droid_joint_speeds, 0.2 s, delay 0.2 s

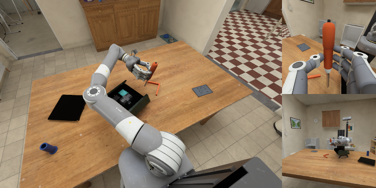R joints -33 87 -89 70 -41 140 129, 519 -174 246, -81 -53 -26, -56 83 4, 23, tips 0 -26 175, 30 19 178, 0 20 178, -30 21 177. Torso joints 672. Base. Camera 8 125 774, 56 -26 -79, -42 -91 0

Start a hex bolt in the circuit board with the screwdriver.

[-0.56, 0.12, -0.09, 0.08, -0.03, -0.25, 0.10, 0.95, 0.000, 0.000, 0.000, 0.000, 0.000, 0.000, 0.000, 0.000, 0.000, 0.000, 0.000, 0.000, 0.000, 0.000, 0.000, 0.00]
